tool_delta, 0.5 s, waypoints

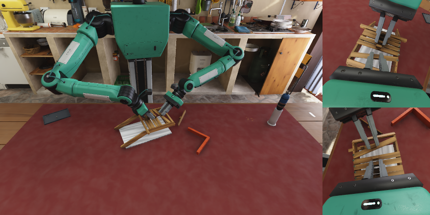R -50 601 728, 53 81 24, 42 0 -91, 17. L 10 601 759, -65 59 -47, -58 0 81, 17. Base. Camera 700, 0 60 80, 100 -1 0

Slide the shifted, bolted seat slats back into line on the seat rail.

R501502501499501502491 L491502505499497500483 B500500500
